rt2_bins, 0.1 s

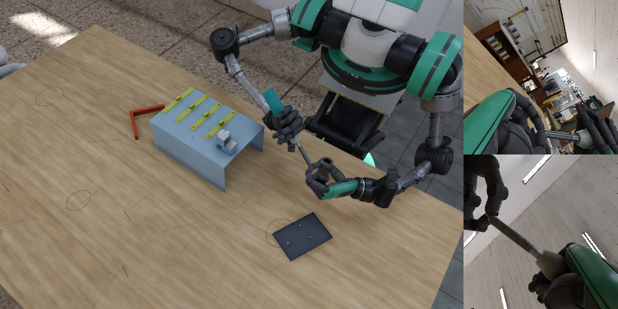R 576 -18 293, 94 10 32, -29 70 65, 0, tips 15 52 120, 23 44 123, 5 36 118, -10 39 72, -22 37 69. L 545 61 208, -12 -97 22, -99 12 0, 0, tips 18 -39 106, 20 -52 108, 7 -44 67, -10 -41 60, -21 -41 54. Base. Camera 1146 260 1013, -50 -38 -78, -60 80 -1

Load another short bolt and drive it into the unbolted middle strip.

0 128 128 128 128 128 128 255 128 128 128 128 128 128 128 128 128 128 128 128 128 128 128 128 128 128 128 128 128 255 128 128 128 128 128 128 128 128 128 128 128 128 128 128 128 128 128 128
